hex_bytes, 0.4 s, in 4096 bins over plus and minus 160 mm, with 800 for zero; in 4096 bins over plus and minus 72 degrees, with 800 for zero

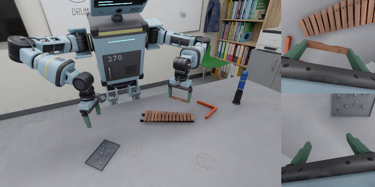R -267 463 594, 0 100 0, -20 0 -98, 94. L 197 465 749, 0 100 1, -80 -1 60, 104. Base. Camera 585, -3 49 87, 100 7 0

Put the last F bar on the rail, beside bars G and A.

8008008008008008002549999CE8377FE80354C23F800800800
